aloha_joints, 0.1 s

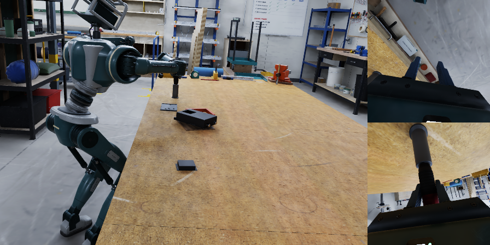R joints 85 10 -86 78 -141 66 -114, 654 32 143, 77 14 -62, -17 98 0, 33. L joints 102 58 -93 107 -82 95 -131, 439 269 142, 0 0 -100, 0 100 0, 43. Torso joints 270. Base. Camera -911 -1507 511, 70 65 -30, 69 -72 6
[1.784, 1.009, -1.629, 1.859, -1.428, 1.660, -2.289, 0.39, 1.489, 0.178, -1.495, 1.353, -2.468, 1.155, -1.987, 0.30, 0.270, 0.000, 0.000, 0.000]

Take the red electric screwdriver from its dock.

[1.784, 1.009, -1.629, 1.859, -1.428, 1.660, -2.289, 0.39, 1.488, 0.178, -1.495, 1.353, -2.468, 1.155, -1.987, 0.00, 0.270, 0.000, 0.000, 0.000]
